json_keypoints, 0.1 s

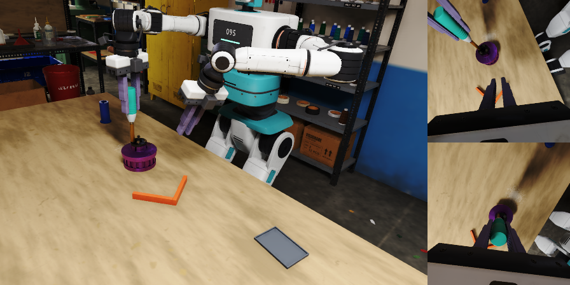R 568 -3 968, 0 0 -100, -96 -28 0, 35. L 493 180 941, 13 -42 -90, -98 11 -19, 15. Base. Camera 1010 854 1337, -61 -64 -46, -74 67 6
{"right": {"points": [567.6, -2.4, 1088.3, 594.3, 5.1, 968.3, 541.5, -10.4, 968.2]}, "left": {"points": [477.6, 230.9, 1048.9, 475.8, 182.3, 937.8, 510.4, 178.5, 944.6]}, "base": [0.0, 0.0, 0.000]}

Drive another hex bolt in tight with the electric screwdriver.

{"right": {"points": [568.0, -2.4, 1085.3, 589.6, 3.7, 965.3, 546.3, -9.0, 965.3]}, "left": {"points": [478.6, 230.8, 1048.2, 476.7, 182.2, 937.0, 511.2, 178.4, 943.8]}, "base": [0.1, 0.1, 0.000]}
